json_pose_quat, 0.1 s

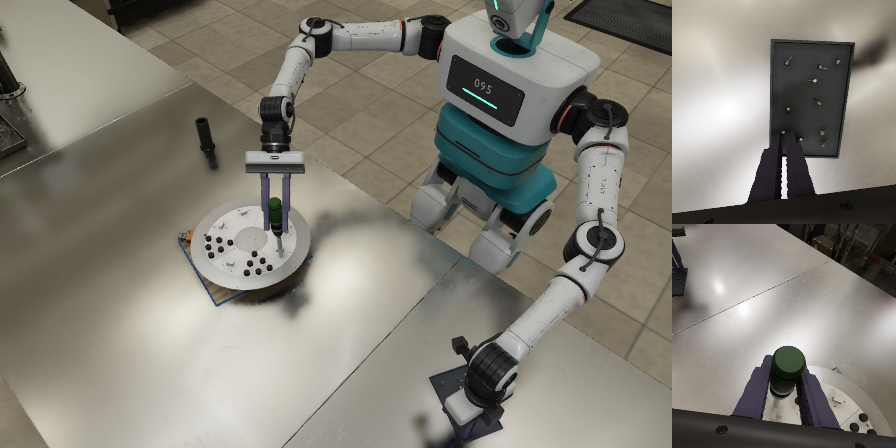R 665 -115 188, 45 55 -71, 77 -64 0, 30. L 605 443 16, 1 7 -100, -98 18 0, 7. Base. Camera 1029 515 1025, -43 -49 -76, -77 64 1
{"right": {"position": [0.665, -0.115, 0.188], "rotation": [0.164, -0.836, -0.392, -0.346], "gripper": 0.030}, "left": {"position": [0.605, 0.443, 0.016], "rotation": [0.026, -0.642, 0.766, 0.022], "gripper": 0.007}, "base": [0.000, 0.000, 0.000]}

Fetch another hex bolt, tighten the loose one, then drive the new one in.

{"right": {"gripper": 0.000}, "left": {"position": [0.605, 0.444, 0.016], "gripper": 0.008}}
